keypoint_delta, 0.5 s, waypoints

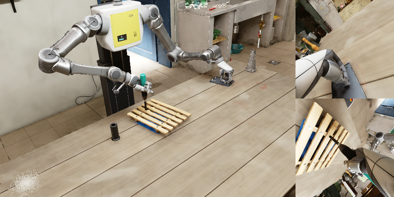R -23 693 1273, 87 27 -41, 24 49 83, 0, tips 25 83 120, 25 78 91, 6 49 78, -12 46 76. L 485 862 1652, 0 100 0, -77 1 63, 0, tips 19 -44 122, 20 -57 122, 7 -47 69, -11 -45 62. Base. Camera 876, -4 50 87, 100 7 0

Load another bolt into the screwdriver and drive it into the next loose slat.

R501496499499501501499501501t503513489i500497498m500500496r500501497 L501478500t500492497i501507497m500499499r500498499 B500500500
